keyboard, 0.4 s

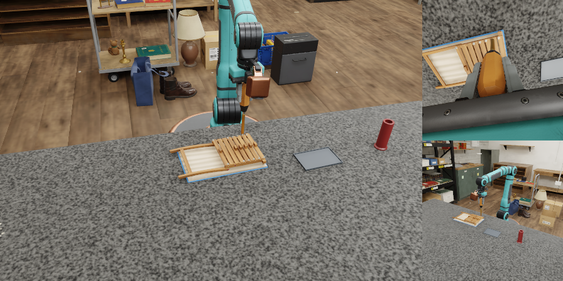R 121 658 1173, 0 100 0, 96 0 28, 31. Base. Camera 855, 0 58 81, 100 0 0

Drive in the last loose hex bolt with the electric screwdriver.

> f4 x31
